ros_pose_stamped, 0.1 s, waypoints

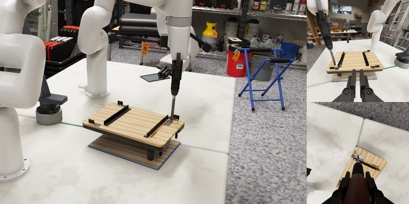R 500 -17 283, 2 2 -100, 26 -97 -1, 33. L 420 172 202, -26 -95 -18, -97 26 0, 8. Camera 670 -1010 610, -22 89 -40, 96 26 5
right_pose: {position: {x: 0.5005, y: -0.0175, z: 0.2832}, orientation: {x: -0.991, y: -0.130, z: -0.013, w: 0.007}}
right_gripper: {position: 0.0335}
left_pose: {position: {x: 0.4195, y: 0.1717, z: 0.2025}, orientation: {x: 0.468, y: -0.610, z: 0.389, w: 0.507}}
left_gripper: {position: 0.0080}

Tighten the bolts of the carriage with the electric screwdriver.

right_pose: {position: {x: 0.5007, y: -0.0178, z: 0.2879}, orientation: {x: -0.992, y: -0.125, z: -0.017, w: 0.004}}
right_gripper: {position: 0.0000}
left_pose: {position: {x: 0.4197, y: 0.1717, z: 0.2026}, orientation: {x: 0.469, y: -0.610, z: 0.388, w: 0.507}}
left_gripper: {position: 0.0090}
